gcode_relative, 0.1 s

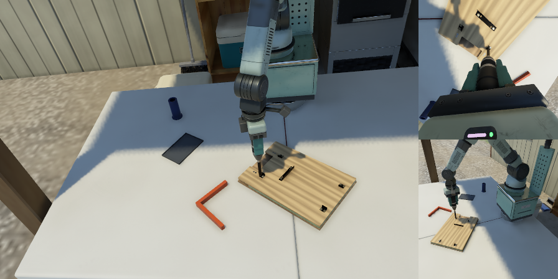R 454 -98 921, 0 1 -100, 99 17 0, 36. Camera 1205 -51 1654, -72 -19 -67, -10 98 -16

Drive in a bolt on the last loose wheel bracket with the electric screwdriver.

G91 G1 X0.0 Y0.0 Z0.0 A0.0 B0.0 C0.0 S0.0
